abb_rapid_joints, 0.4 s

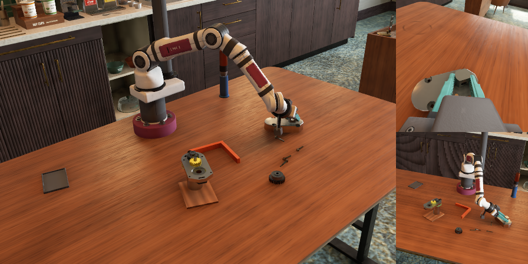R joints -24 64 76 46 71 -153, 375 377 52, -28 75 -60, 93 36 1, 30. Camera 1208 -676 737, -70 52 -49, 61 79 -5
MoveAbsJ [-23.9,64.1,76.2,46.3,71.1,-153.5], vmax, fine, tool0;
g_MoveTo 29.9;

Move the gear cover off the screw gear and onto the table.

MoveAbsJ [-23.9,64.4,76.0,46.3,71.1,-153.4], vmax, fine, tool0;
g_MoveTo 0.3;
